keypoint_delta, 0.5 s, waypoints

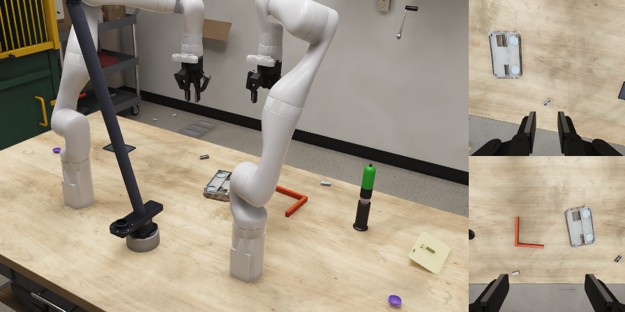R 118 555 1497, -1 100 0, -85 -1 52, 85. L -135 603 1683, 0 100 1, -95 0 32, 27. Camera 917, 1 45 89, 100 -2 0

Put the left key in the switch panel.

R500500500 L508550519500501483502499534
